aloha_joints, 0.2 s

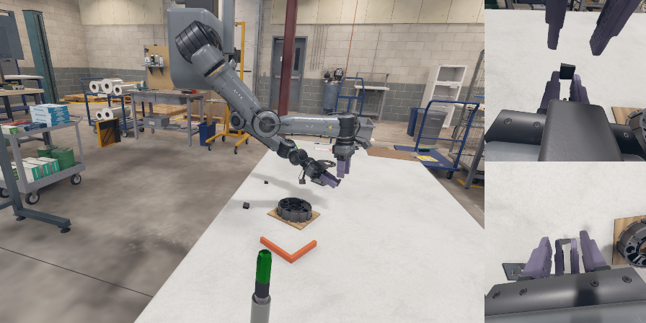R joints 38 -4 -9 56 -58 -90 -78, 604 -104 152, 9 -2 -100, -57 -82 -3, 44. L joints 13 -3 -29 61 -13 -1 0, 584 -84 93, 72 -63 -30, -66 -75 0, 19. Torso joints 528. Base. Camera 282 -1144 549, -9 94 -34, 99 10 4
[0.231, -0.047, -0.499, 1.063, -0.234, -0.015, -0.001, 0.20, 0.669, -0.074, -0.149, 0.986, -1.007, -1.576, -1.366, 0.47, 0.528, 0.000, 0.000, 0.000]

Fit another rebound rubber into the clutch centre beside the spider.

[0.231, -0.047, -0.499, 1.063, -0.234, -0.016, -0.002, 0.12, 0.674, -0.067, -0.168, 0.971, -0.998, -1.555, -1.372, 0.31, 0.528, 0.000, 0.000, 0.000]
